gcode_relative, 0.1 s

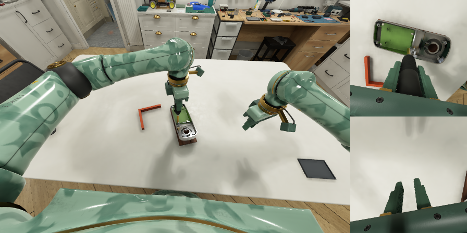R 421 -281 892, -1 0 -100, -43 90 0, 22. L 483 16 930, 0 -1 -100, -96 -29 0, 30. Base. Camera 159 5 1310, 57 4 -82, 7 -100 0

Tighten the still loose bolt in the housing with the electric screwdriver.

T2 G91 G1 X-0.2 Y0.2 Z-1.6 A0.0 B0.0 C0.0 S14.7
